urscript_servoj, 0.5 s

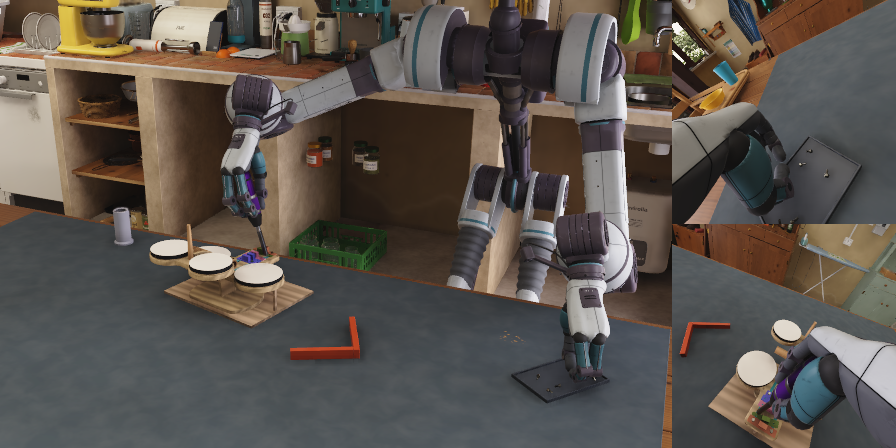R joints 43 64 -5 120 62 -79 39, 641 -399 951, -6 21 -98, 99 -8 -8, 24, tips 21 35 153, 34 78 154, 9 82 154. L joints 46 13 0 108 -3 -90 28, 753 330 789, 4 -2 -100, -88 -47 -3, 0, tips 24 -45 133, 27 -72 135, 8 -54 93. Torso joints 420. Base. Camera 2017 472 1547, -84 -41 -37, -44 90 0
servoj([0.7518, 1.1145, -0.0843, 2.0890, 1.0780, -1.3767, 0.6774]) # right
rq_move(203) # right
set_thumb([0.021, 0.035, 0.153]) # right
set_index([0.034, 0.078, 0.154]) # right
set_middle([0.009, 0.082, 0.154]) # right
servoj([0.7999, 0.2269, 0.0013, 1.8781, -0.0593, -1.5660, 0.4885]) # left
rq_move(255) # left
set_thumb([0.024, -0.045, 0.133]) # left
set_index([0.027, -0.072, 0.135]) # left
set_middle([0.008, -0.054, 0.093]) # left
set_torso([0.420])
set_base([0.000, 0.000, 0.0000])

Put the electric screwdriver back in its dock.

servoj([0.7527, 1.1265, -0.0939, 2.0901, 1.0820, -1.3644, 0.6845]) # right
rq_move(234) # right
set_thumb([0.024, 0.061, 0.145]) # right
set_index([0.032, 0.068, 0.151]) # right
set_middle([0.008, 0.068, 0.148]) # right
set_index([0.027, -0.071, 0.135]) # left
set_middle([0.009, -0.055, 0.093]) # left
set_base([0.000, 0.000, 0.0003])
